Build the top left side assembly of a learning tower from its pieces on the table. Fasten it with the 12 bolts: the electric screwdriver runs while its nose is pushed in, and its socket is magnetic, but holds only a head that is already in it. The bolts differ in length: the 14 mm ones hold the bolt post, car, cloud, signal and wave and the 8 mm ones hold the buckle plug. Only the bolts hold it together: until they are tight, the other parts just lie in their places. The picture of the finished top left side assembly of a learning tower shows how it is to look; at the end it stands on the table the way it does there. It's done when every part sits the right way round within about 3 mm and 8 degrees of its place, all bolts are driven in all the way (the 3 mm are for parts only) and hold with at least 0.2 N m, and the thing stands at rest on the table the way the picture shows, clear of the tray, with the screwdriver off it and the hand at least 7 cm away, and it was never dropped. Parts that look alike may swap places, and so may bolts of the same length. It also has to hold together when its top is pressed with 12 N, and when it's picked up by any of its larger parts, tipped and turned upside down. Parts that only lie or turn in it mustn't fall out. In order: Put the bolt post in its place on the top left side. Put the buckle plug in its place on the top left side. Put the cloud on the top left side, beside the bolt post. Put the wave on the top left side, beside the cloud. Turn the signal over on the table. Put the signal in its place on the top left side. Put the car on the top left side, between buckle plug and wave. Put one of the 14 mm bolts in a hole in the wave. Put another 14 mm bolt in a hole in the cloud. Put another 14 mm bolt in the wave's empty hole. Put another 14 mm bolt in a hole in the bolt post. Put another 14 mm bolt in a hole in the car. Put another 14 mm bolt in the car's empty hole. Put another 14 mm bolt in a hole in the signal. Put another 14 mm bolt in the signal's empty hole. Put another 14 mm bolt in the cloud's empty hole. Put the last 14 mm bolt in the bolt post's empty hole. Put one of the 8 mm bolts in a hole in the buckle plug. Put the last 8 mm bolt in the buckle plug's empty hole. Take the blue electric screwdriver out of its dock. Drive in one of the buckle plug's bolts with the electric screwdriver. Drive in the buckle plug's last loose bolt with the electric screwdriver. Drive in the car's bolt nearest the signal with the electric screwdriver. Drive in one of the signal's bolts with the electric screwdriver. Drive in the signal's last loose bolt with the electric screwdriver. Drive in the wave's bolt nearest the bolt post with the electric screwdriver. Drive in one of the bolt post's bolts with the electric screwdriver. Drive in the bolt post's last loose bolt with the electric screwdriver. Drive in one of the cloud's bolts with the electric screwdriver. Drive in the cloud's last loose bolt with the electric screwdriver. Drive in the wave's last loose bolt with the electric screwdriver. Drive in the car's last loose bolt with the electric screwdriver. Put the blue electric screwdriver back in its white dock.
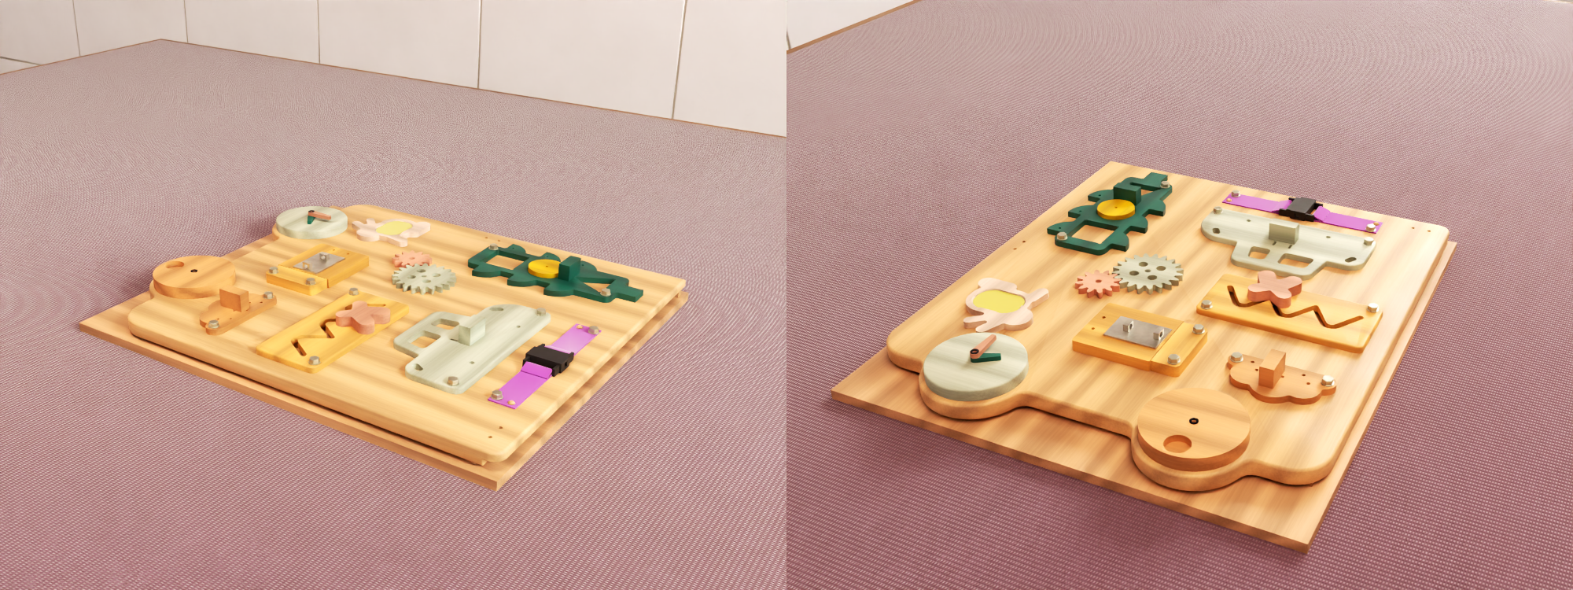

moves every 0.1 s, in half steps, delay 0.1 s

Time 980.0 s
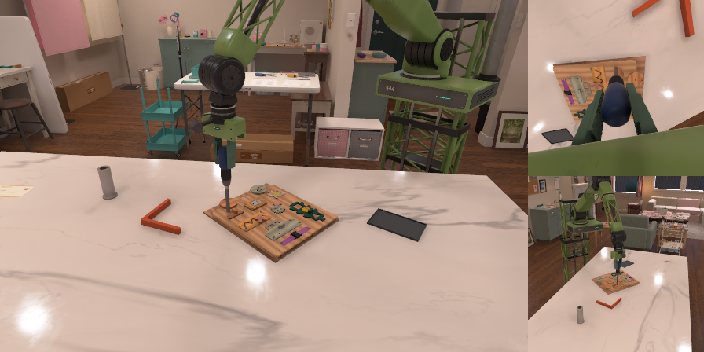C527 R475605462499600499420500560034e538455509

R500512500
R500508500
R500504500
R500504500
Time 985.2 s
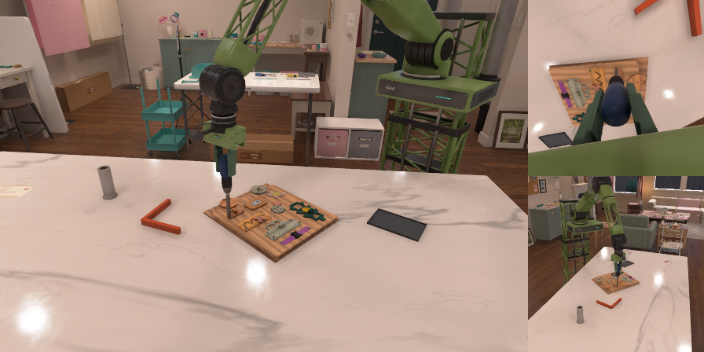C527 R475609462499600499420500560034e537459507

R500510500
hold
hold
hold
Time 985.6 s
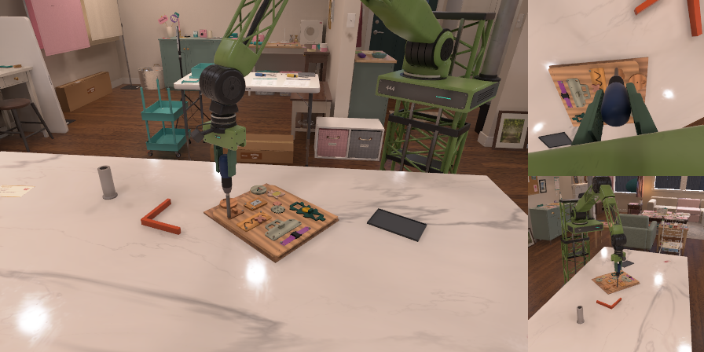C527 R475609462499600499420500560034e537459507

R500510500
hold
hold
hold
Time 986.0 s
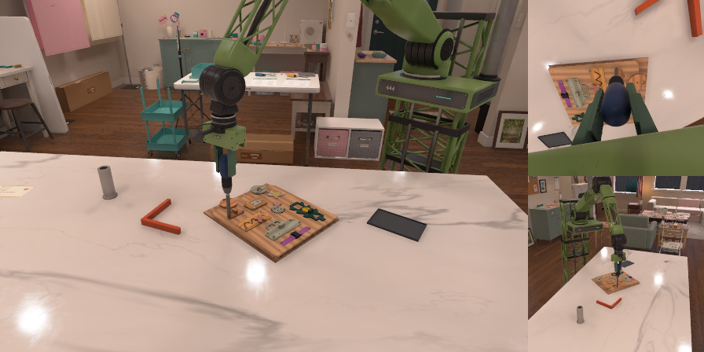C527 R475609462499600499420500559034e537459507

R500510500
hold
hold
hold
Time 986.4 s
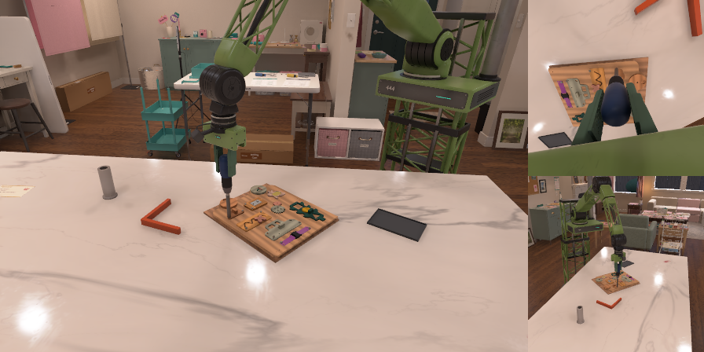C527 R475609462499600499420500560034e537459507

hold
hold
hold
hold
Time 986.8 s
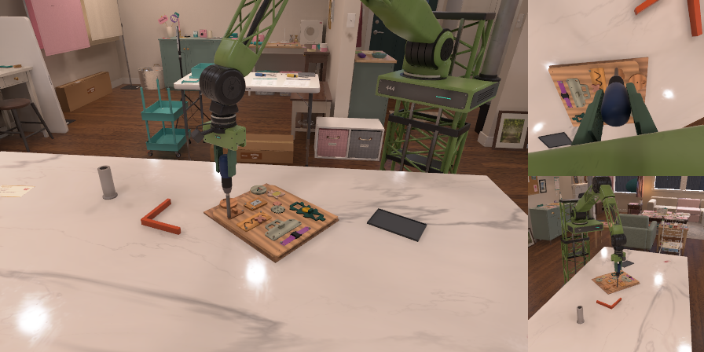C527 R475609462499600499420500560034e537459507

hold
hold
hold
hold
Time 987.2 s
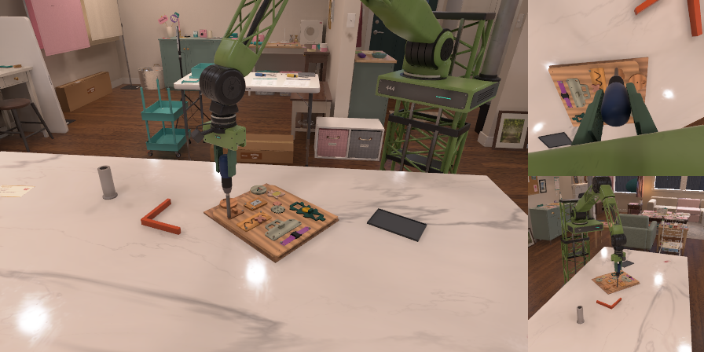C527 R475609462499600499420500560034e537459507

hold
hold
hold
hold
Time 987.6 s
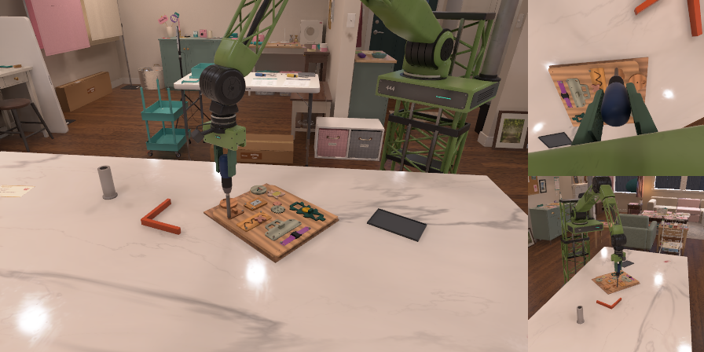C527 R475609462499600499420500560034e537459507

hold
hold
hold
hold
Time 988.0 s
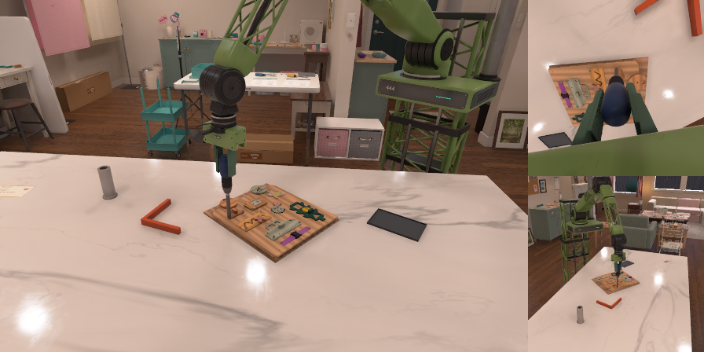C527 R475609462499600499420500560034e537459507

hold
hold
R500504500
R498494501
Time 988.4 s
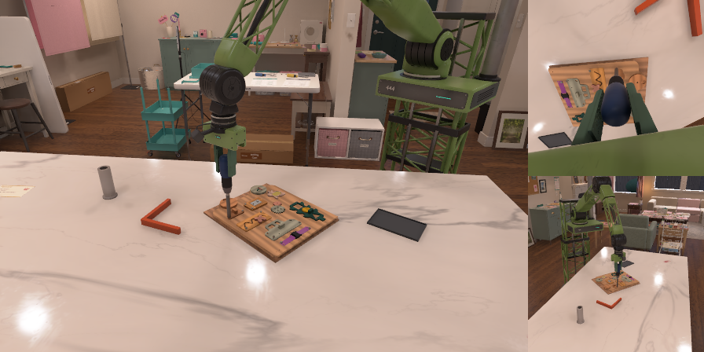C527 R475609462499600499420500560034e537459507

R501482502
R503472498
R511462491
R520470479
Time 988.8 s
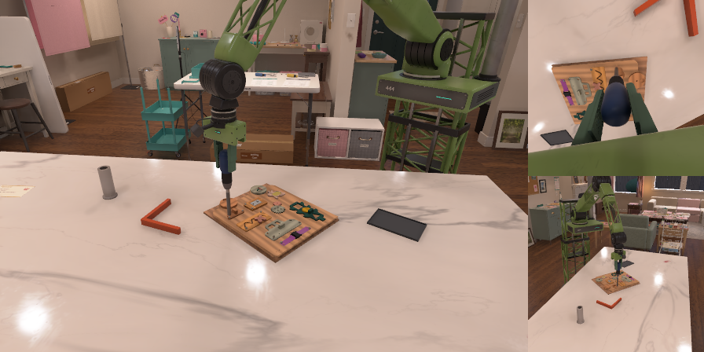C527 R476603461499600499420500560034e539455508

R533484466498500501500
R539488454
R543490452
R540494456
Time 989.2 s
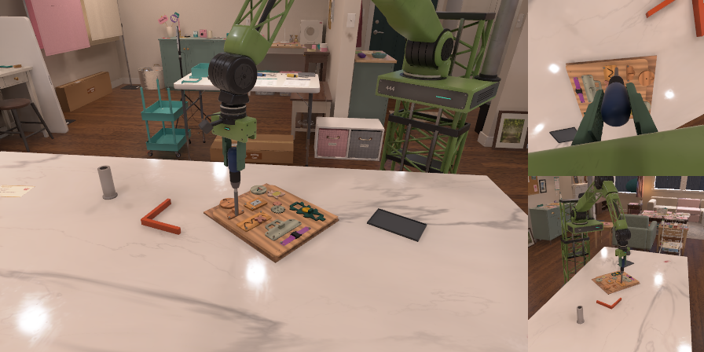C527 R484601452498600498420500560034e545452503

R530496470
R518496483
R507498493
R503498498
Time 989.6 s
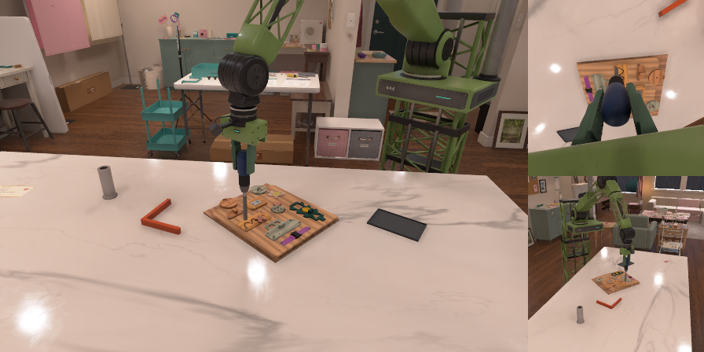C527 R488601448498600498420500560034e548451500

hold
hold
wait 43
R500500500
R499506498
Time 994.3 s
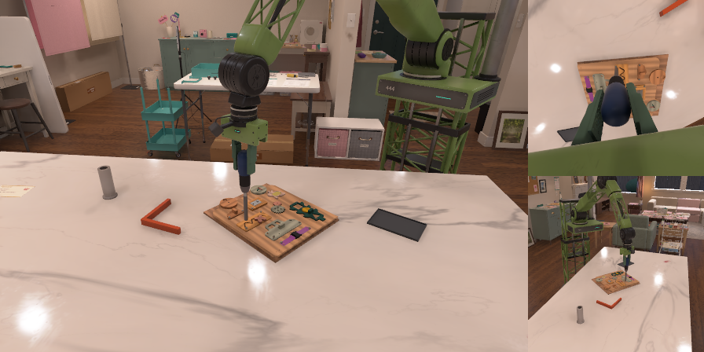C527 R489601448498600498420500560034e548451500

R501514497
R501518497
R501518497
R499514498
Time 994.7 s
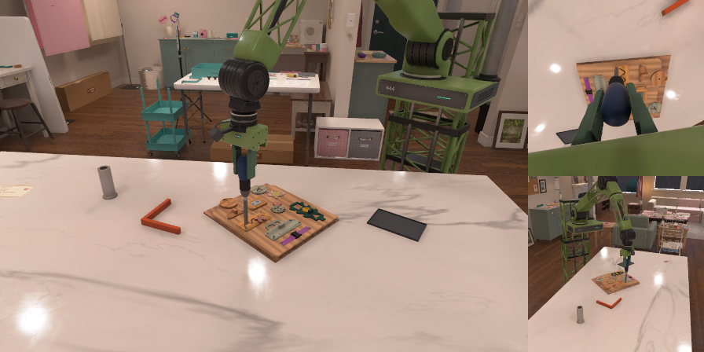C527 R489604447498600498420500560034e547454499

R500512500
R500508500
R500504500
R500504500
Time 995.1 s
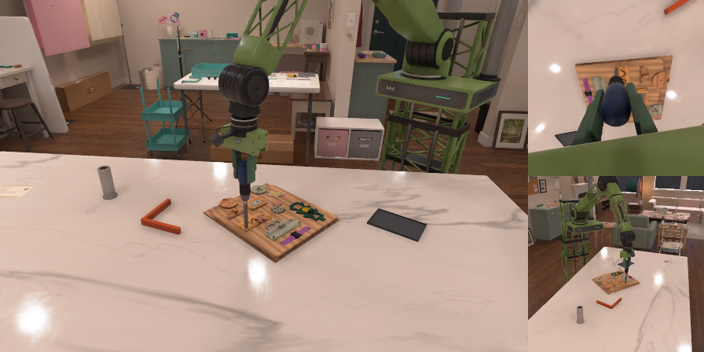C527 R489607447499600498420500560034e546456498

R500504500
R500502500
hold
hold
